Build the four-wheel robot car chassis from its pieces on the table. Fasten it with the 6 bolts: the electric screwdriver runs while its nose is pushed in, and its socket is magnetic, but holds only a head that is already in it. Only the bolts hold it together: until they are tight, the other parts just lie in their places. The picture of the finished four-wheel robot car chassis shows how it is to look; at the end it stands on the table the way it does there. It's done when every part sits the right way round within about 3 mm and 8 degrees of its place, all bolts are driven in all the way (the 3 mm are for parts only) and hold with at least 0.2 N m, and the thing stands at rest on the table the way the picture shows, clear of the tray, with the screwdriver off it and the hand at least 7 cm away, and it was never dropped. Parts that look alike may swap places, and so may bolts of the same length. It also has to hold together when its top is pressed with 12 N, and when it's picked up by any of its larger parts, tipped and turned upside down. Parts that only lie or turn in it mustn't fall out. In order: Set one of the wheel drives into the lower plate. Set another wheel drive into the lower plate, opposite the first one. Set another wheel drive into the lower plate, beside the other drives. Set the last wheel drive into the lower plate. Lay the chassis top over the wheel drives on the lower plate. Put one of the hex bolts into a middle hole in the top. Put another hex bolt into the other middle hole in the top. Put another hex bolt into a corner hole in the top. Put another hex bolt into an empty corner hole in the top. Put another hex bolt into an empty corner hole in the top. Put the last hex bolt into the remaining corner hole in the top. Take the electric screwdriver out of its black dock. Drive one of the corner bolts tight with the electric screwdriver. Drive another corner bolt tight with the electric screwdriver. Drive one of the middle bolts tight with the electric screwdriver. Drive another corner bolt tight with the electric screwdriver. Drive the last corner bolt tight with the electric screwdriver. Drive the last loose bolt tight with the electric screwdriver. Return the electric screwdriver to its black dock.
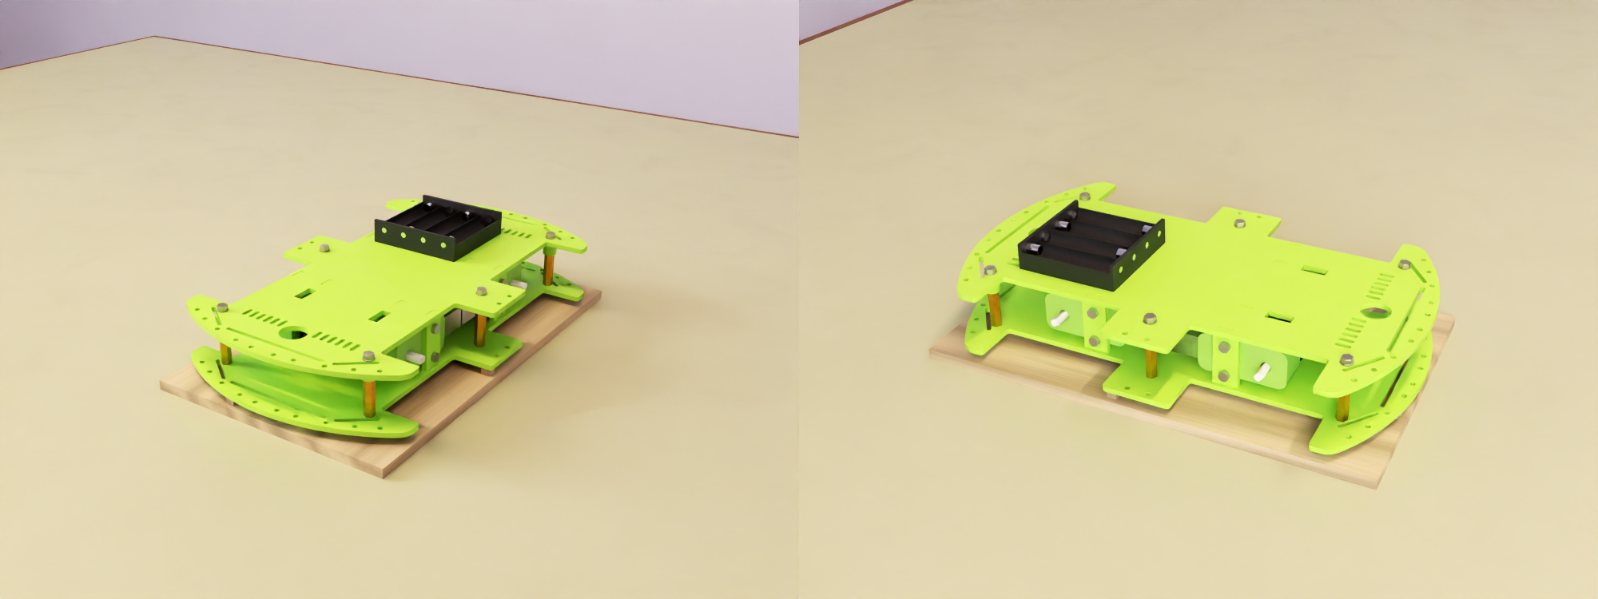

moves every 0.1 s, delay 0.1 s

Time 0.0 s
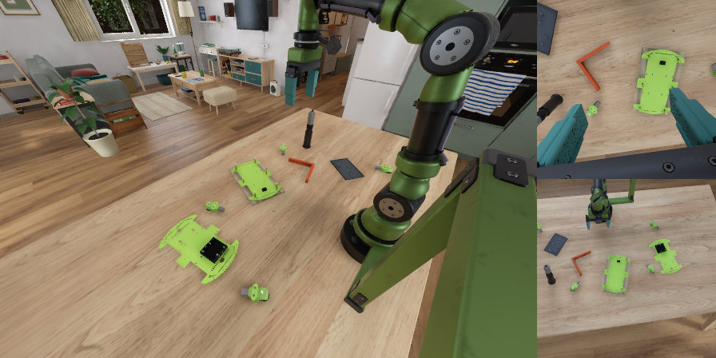C543 R525550393500600500431500428094e571509333

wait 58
R498506502500497500500
R495514504500492500493
R490524506499487499500
R486532508499483499478
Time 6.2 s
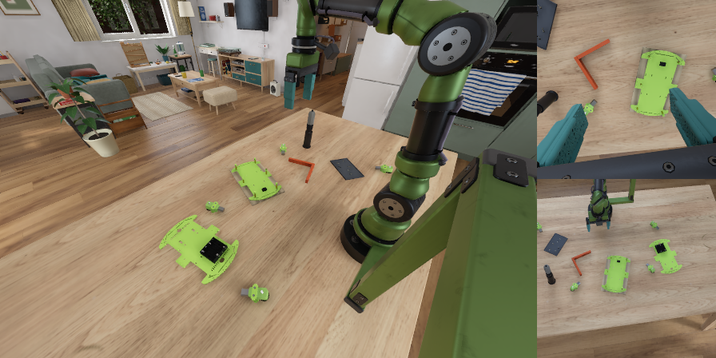C543 R523554395500600500436500423094e571509334

R484539509499479500500
R483543510499476500485
R483547510500475500500
R483549511500475500497
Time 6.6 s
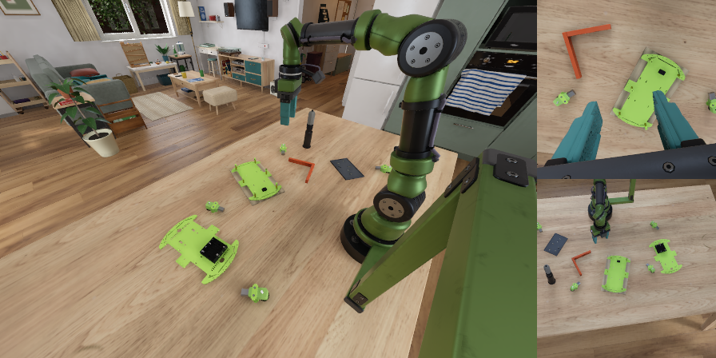C543 R515574399502600499469499405059e564512341

R483549510500475501500
R484548509500475501500
R485547508500475501500
R485546506500476501500
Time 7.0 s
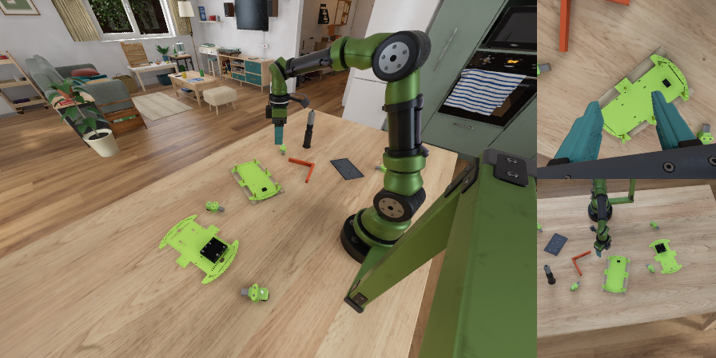C543 R509592403502600499501499400056e560515347

R485547506501476501500
R484549506501476501500
R487546505501479501500
R490541504501483501500
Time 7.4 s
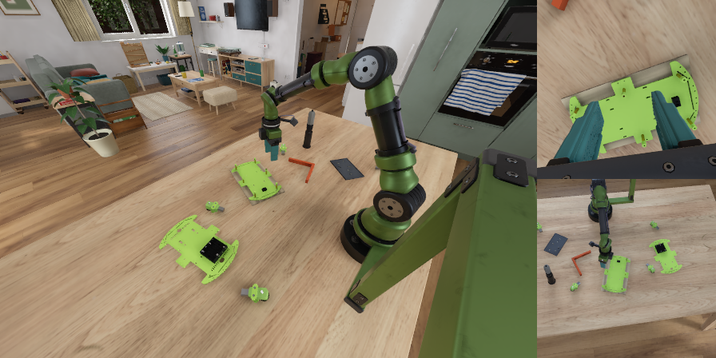C543 R502615406501600500540499408056e552523358

R494534503501490501500
R497527502500496501500
R499516501
hold
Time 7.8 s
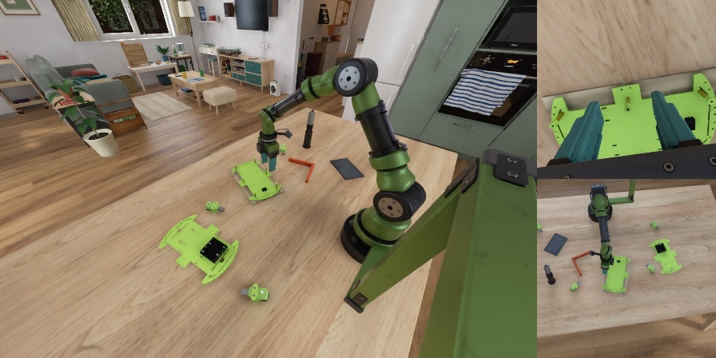C543 R500627407500600500548500412056e548527363

hold
hold
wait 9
R501501500
R501509499
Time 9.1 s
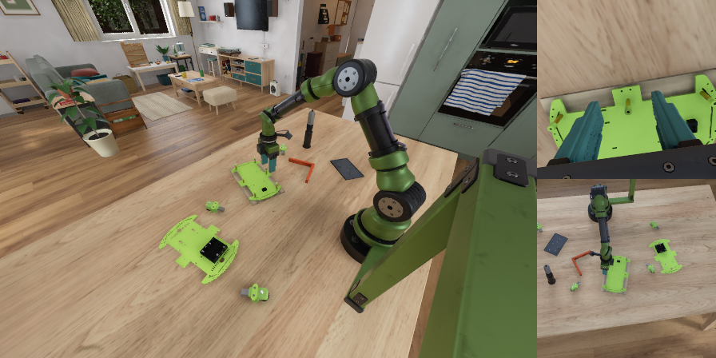C543 R500627407500600500548500412056e549527363

R501518499
R500522500
R500519501
R500514500
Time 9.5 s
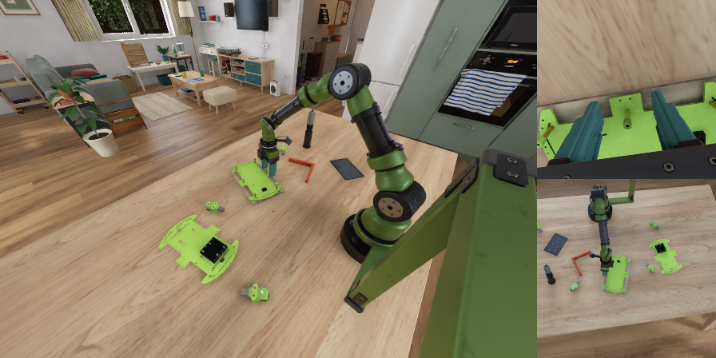C543 R501635407500600500548500412056e546530366

R500508500
R500504500
hold
hold
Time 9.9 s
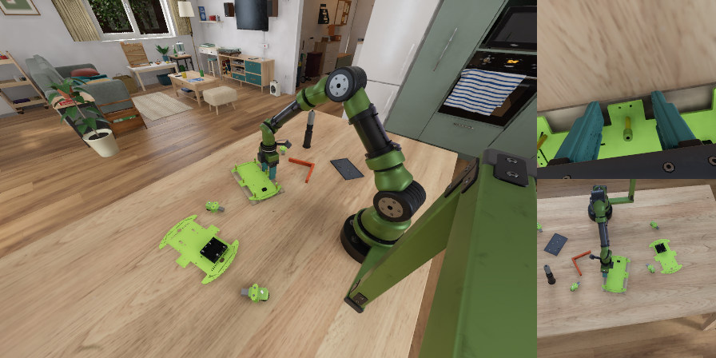C543 R500638407500600500548500412056e546531367

R500500500500500499460
R500500500500500499460
R500500500500500500460
hold
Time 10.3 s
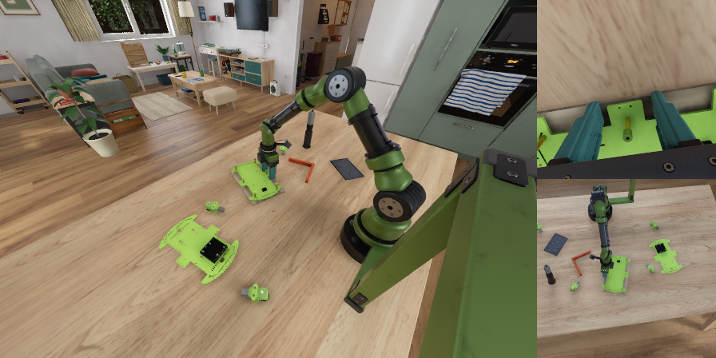C543 R501638407501600500548500412056e546532367

hold
R500500500500500500460
R500500500500500500490
R500500500500500500490
R500500500500500500490
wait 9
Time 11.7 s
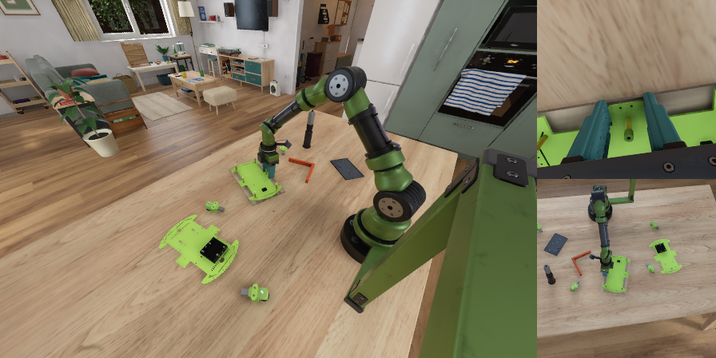C543 R501638407500600500548500412039e546532366

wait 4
R499500501500497500500
R498500503500494500500
R496500505500490500500
R495500506500487500500
R495500506500487500500
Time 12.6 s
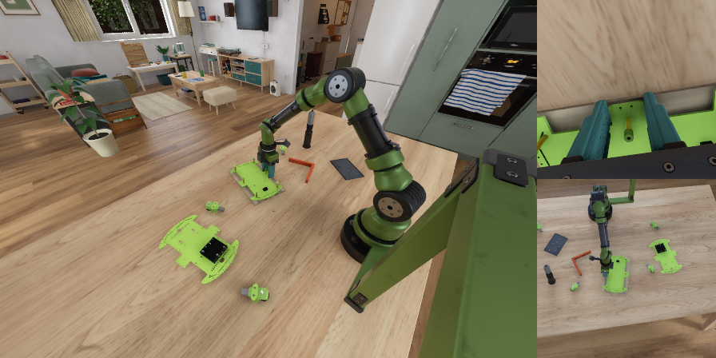C543 R499638409500600500557500418039e546533368

R495500506500487500500
R494500505500486500500
R494500504500487500500
R495500504500490500500
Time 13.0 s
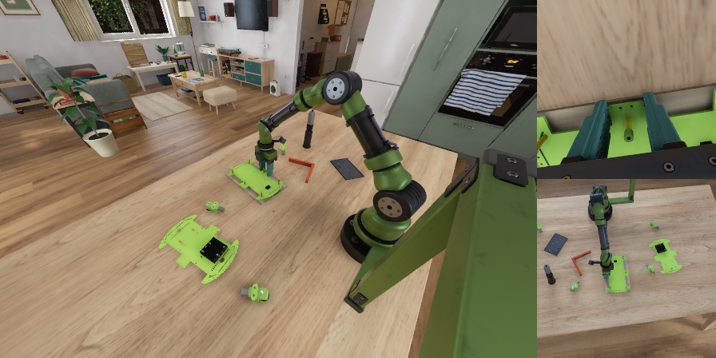C543 R497638411500600501570500429039e545535370

R496500503500492500500
hold
hold
hold
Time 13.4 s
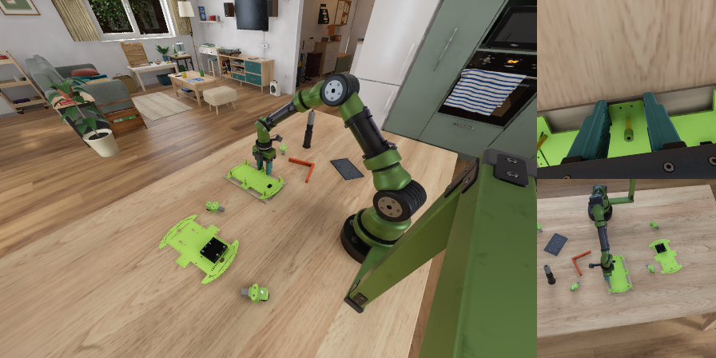C543 R496638412500600501577500437039e545536371

hold
hold
R500499500500500500517
hold
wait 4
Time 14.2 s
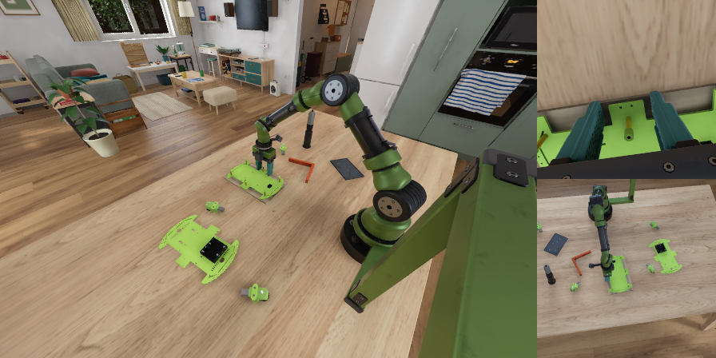C543 R496637412500600501578500437056e545536371

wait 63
R500498500
R500490500
R499480500500499500500
R497471499
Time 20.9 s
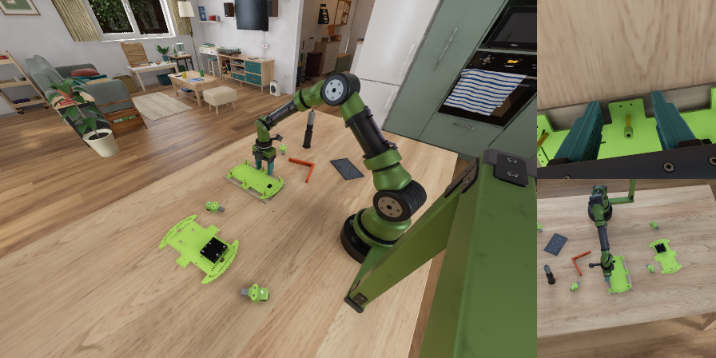C543 R496634412500600501578500437056e546534370

R493468493501498499496
R484472480503497498500
R476480469504495497487
R469490464503494498500
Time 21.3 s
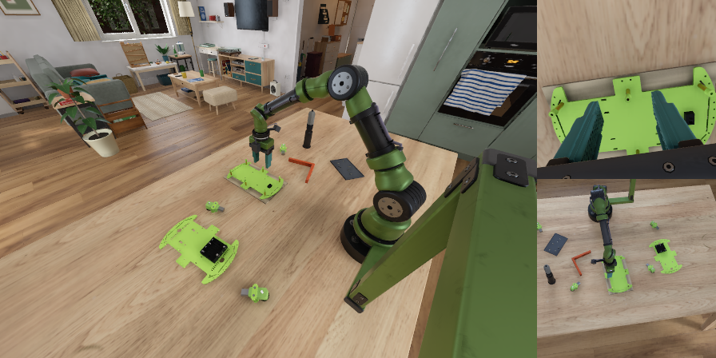C543 R491622406502600503580500440049e545529362

R466497464503494499490
R465500464503495499500
R466501464503494499493
R467501463504493500500
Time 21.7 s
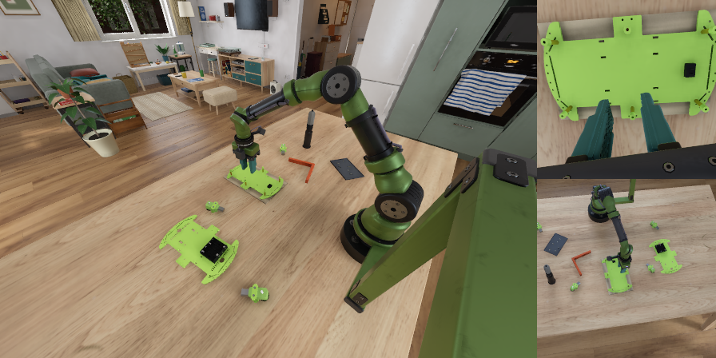C543 R478621393504600508584501446033e539530357

R467501462505492501500
R467502461505492502500
R467502460505492502500
R468501460505492502500
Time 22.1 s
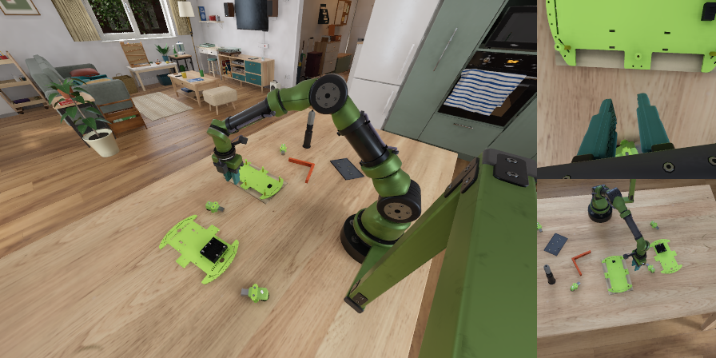C543 R461621375501599516590506457026e529533348

R469501459505493502500
R471502459506494501500
R475506460506494501500
R482512465506495500500
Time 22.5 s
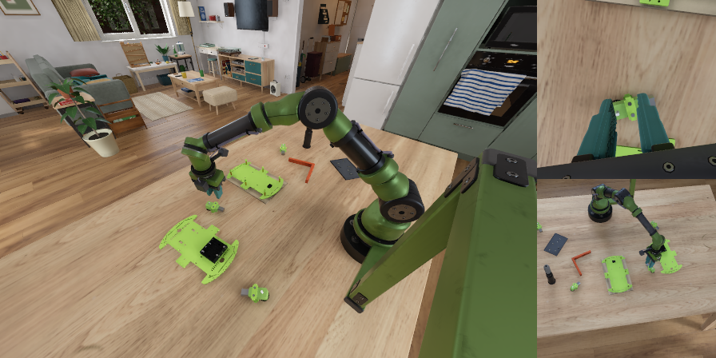C543 R448622357498597524594510467026e521538338

R489517472504496499500
R495521484
R498519496
R500511500
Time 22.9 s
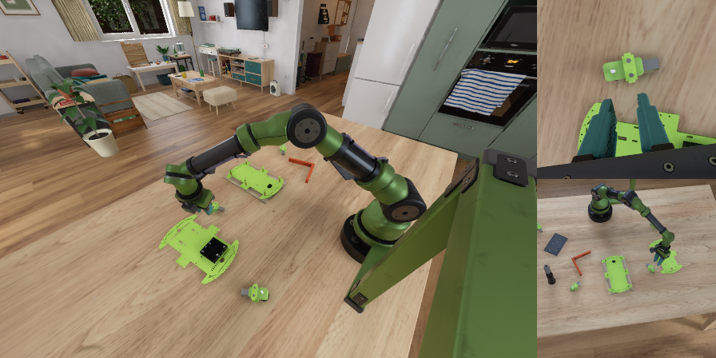C543 R444629348498596529595511472026e516543333

hold
hold
hold
hold
hold
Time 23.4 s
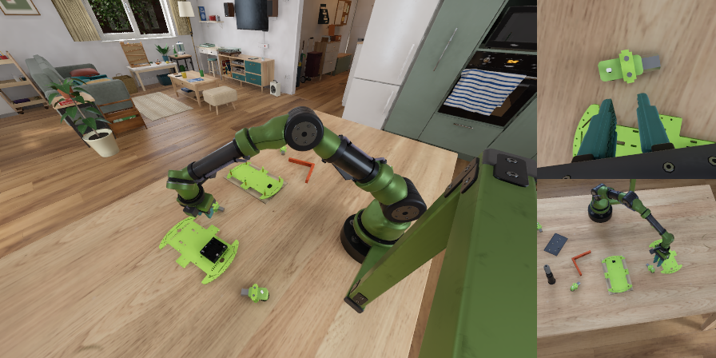C543 R444631348497596528595511472026e516543333

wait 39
R500500500501503502500
R500498499501507504500
R499497499502513506500
R498497499502517509500
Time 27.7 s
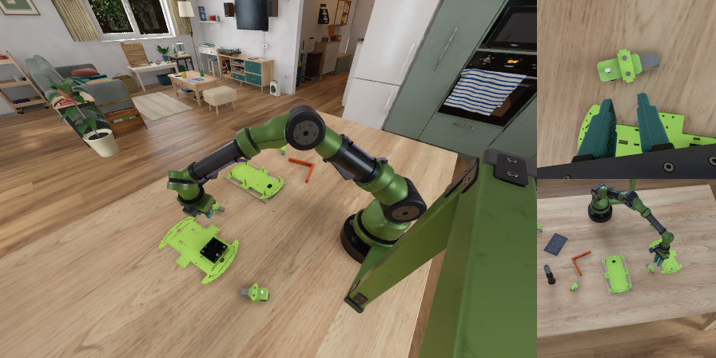C543 R444630348495595530591516463026e516542332

R497497499503521511500
R497496500503524513500
R497496501503525514500
R498496502503526514500
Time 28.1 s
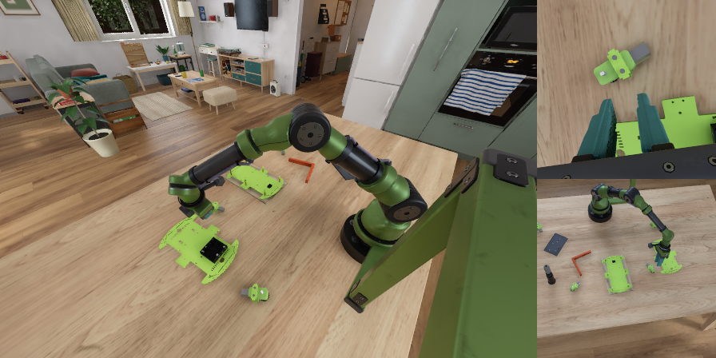C543 R442629348489592537569534436026e517540327

R498497502503526514500
R499498502503526515500
R500499503503526515500
R500499503503526515500
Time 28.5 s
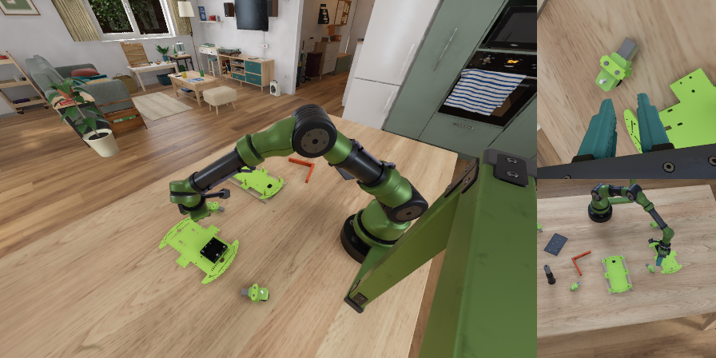C543 R442628348486588545537547420026e518539323

R501499503503525515500
R502500502503525515500
R502500502503525516500
R503501502503525516500
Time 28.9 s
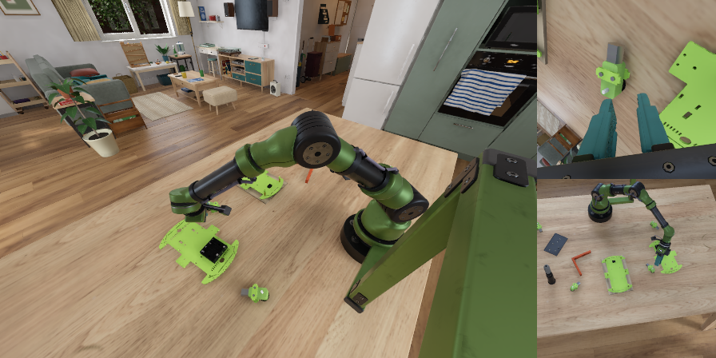C543 R442628350486582556488554417026e517540314

R503501502502525516500e498504492
R503501501502524517500e498504497
R502500500502524518500e498504499
R503501499502524518500e497505500
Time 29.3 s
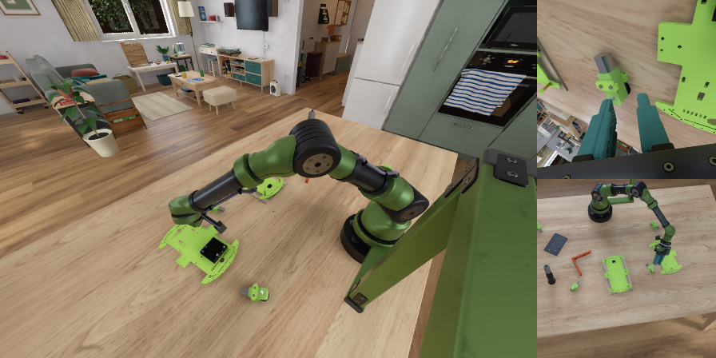C543 R444628350487576563447549431026e516542312

R503500500502524518500
R502500499501524517500e496507496
R502500498501524517500e495507500
R502500499502524518500
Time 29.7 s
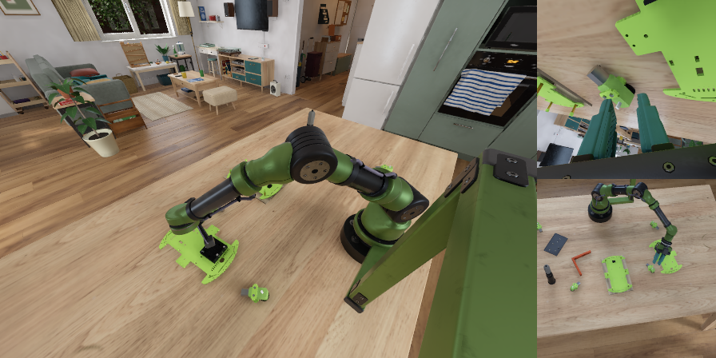C543 R445628350492572569416532457026e515545311

R502501499502524518500e495508500
R502501498502524518500
R502501498503523518500e495510498
R502502497503523518500e495510500
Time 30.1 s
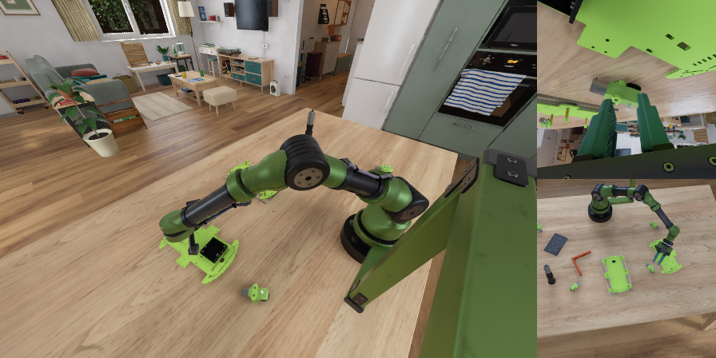C543 R446628349499568574401508491026e512549310

R503501498502522517500
R503501498502520515500
R502501498501516513500
R501501499501512510500
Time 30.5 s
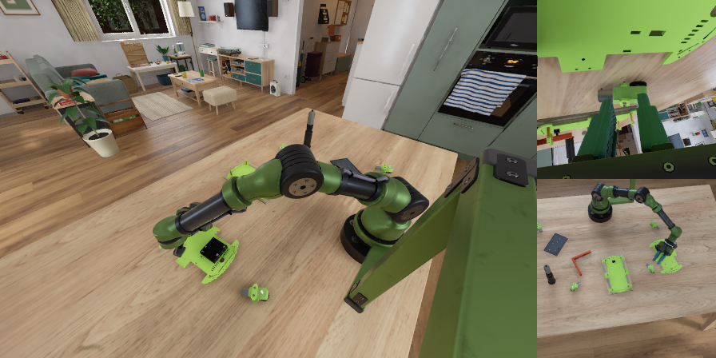C543 R447629348505566575403485520026e511552309

R501499499501507506500
R500500499500503503500
hold
R500500500
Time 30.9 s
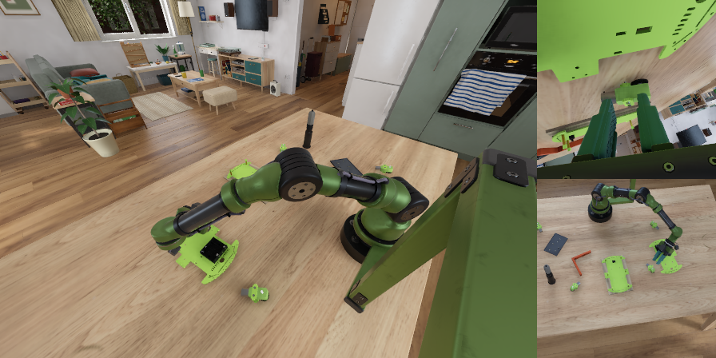C543 R447629348507566575406479527026e511553309

hold
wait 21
R500503504
R501509511500500499500
R502511514
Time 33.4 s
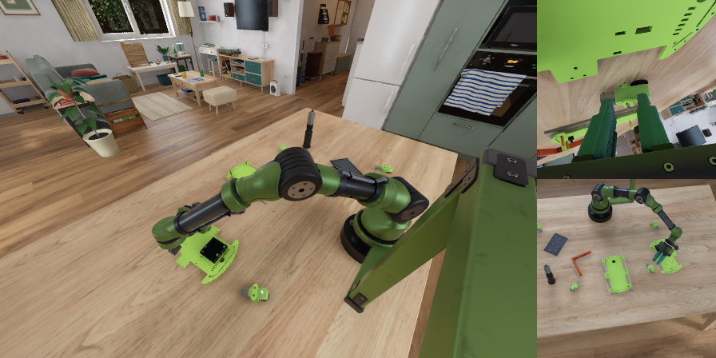C543 R447631350507566575406480526026e510553310

R502510513
R501507509
R500505505
R500503503500499500500
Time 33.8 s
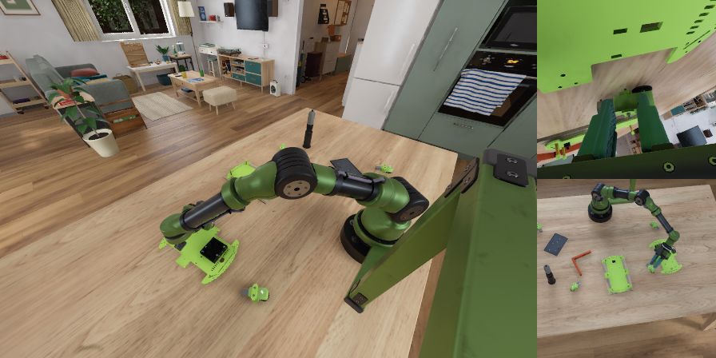C543 R448634354507566575406480527026e509555312

hold
hold
R500500500500500500473
hold
hold
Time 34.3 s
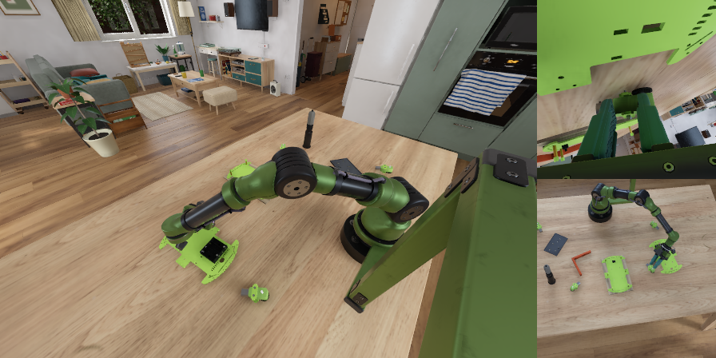C543 R448634354506566575405480526026e509554312

hold
hold
hold
hold
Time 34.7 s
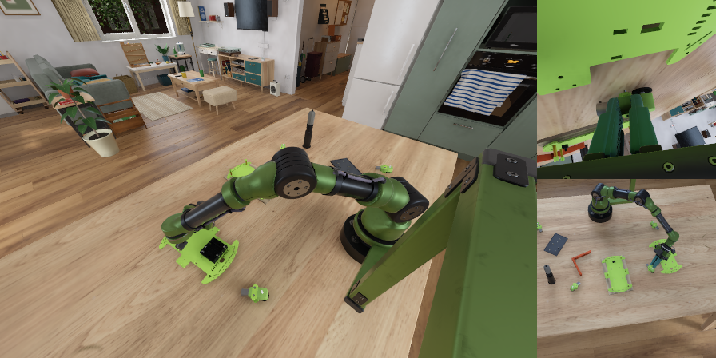C543 R448634354506566575405480526013e509554312

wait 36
R500493501
R500483502
R501476509497500503500
R503476519493500507500
R506482532488499513500
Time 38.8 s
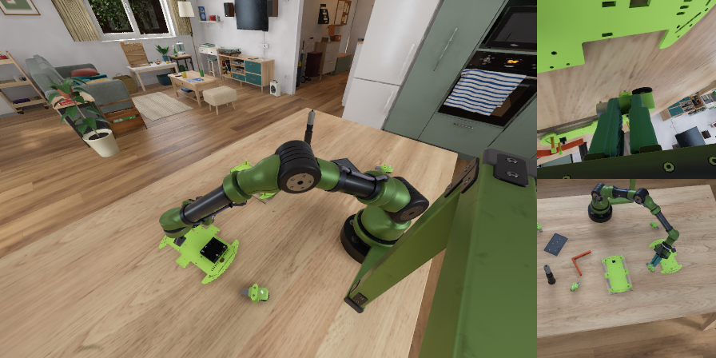C543 R448627357504568573406478526013e513546315

R510489540484497517500
R514491540480498519500e537458547
R517488537478499519500
R519481534478502516500
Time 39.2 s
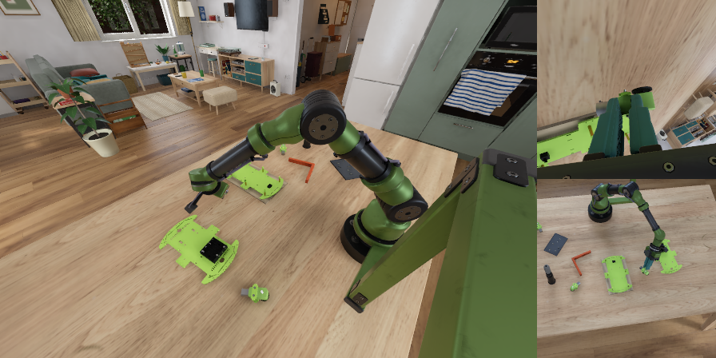C543 R452622371486581557412464530013e524532329

R521475532480504512500
R521474532479505508500
R520478534476505507500
R518488535474503506500
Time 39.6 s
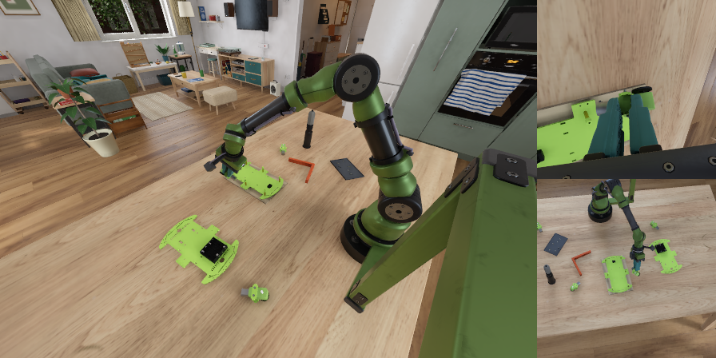C543 R463612387470591528423460549013e545522350

R517499536472500506500
R518503535471499504500
R522502535470499502500
R524505530471499497500
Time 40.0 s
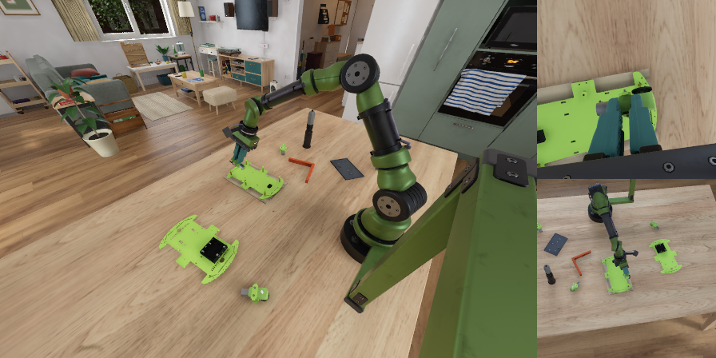C543 R471611401463592489426478563013e553531371

R525510525473498492500
R522519519477498491500
R516525513481499494500
R508526507489500497500
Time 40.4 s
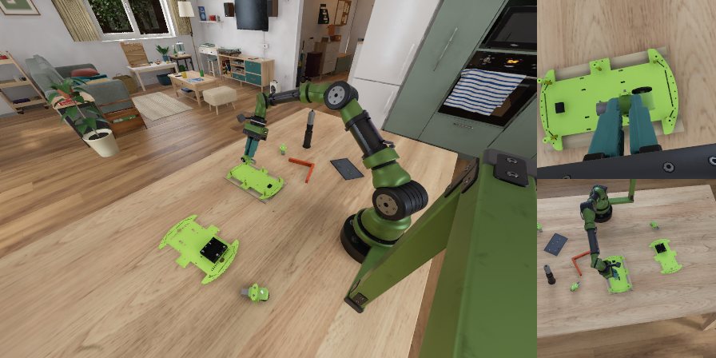C543 R481617412472584455424509564013e550552385

R503523503496500499500
R500515501e500511505
hold
hold
